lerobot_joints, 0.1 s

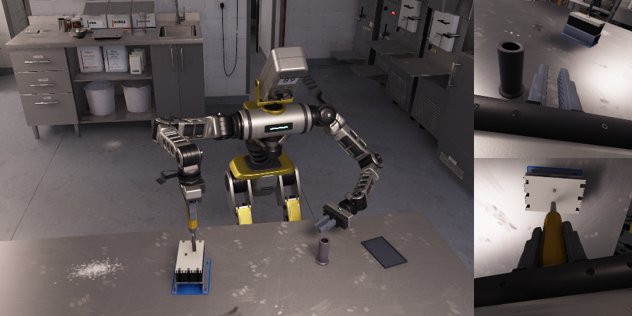R joints 122 56 -115 69 -75 99 98, 493 -425 1027, 0 -1 -100, -100 -4 0, 28. L joints 25 43 -47 102 -59 28 -76, 458 44 848, 36 -92 -15, -93 -36 0, 15. Torso joints 344. Base. Camera 1625 -582 1864, -84 23 -49, 26 97 0
{"right_j1.pos": 122.1, "right_j2.pos": 55.7, "right_j3.pos": -114.6, "right_j4.pos": 69.2, "right_j5.pos": -75.1, "right_j6.pos": 98.8, "right_j7.pos": 98.5, "right_grip.pos": 25, "left_j1.pos": 25.1, "left_j2.pos": 43.5, "left_j3.pos": -46.9, "left_j4.pos": 102.4, "left_j5.pos": -58.6, "left_j6.pos": 27.9, "left_j7.pos": -76.2, "left_grip.pos": 14, "t1.pos": 343.5, "forward.pos": 0.0, "left.pos": 0.0, "turn_left.pos": 0.0}

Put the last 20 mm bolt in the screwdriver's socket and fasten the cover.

{"right_j1.pos": 122.1, "right_j2.pos": 55.6, "right_j3.pos": -114.6, "right_j4.pos": 69.0, "right_j5.pos": -75.0, "right_j6.pos": 99.0, "right_j7.pos": 98.4, "right_grip.pos": 0, "left_j1.pos": 25.0, "left_j2.pos": 43.5, "left_j3.pos": -46.9, "left_j4.pos": 102.4, "left_j5.pos": -58.6, "left_j6.pos": 27.9, "left_j7.pos": -76.2, "left_grip.pos": 14, "t1.pos": 343.6, "forward.pos": 0.0, "left.pos": 0.0, "turn_left.pos": 0.0}
